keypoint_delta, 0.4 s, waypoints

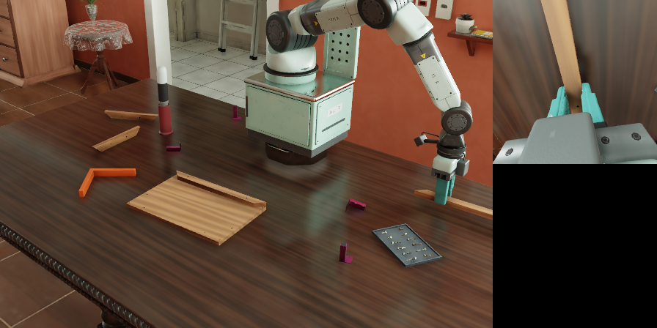R 507 781 1336, 0 100 -1, -61 0 -79, 23. Camera 815, 0 46 89, 100 0 0

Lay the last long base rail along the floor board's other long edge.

R456474457485499483513499519
